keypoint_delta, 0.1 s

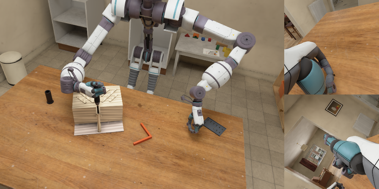R -115 787 960, 95 -8 31, 31 -4 -95, 0, tips 86 116 98, 32 55 87, 7 47 76. L 407 1099 942, -18 98 -4, -38 -3 92, 0, tips 24 -50 133, 28 -66 135, 9 -56 79. Base. Camera 1150, 6 65 75, 100 -8 0

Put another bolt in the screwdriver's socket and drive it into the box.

R498505500501497499501497499t498501501i500501496m500503495 L456487479491498501489498500t501497499i500502499m500500500 B500500500
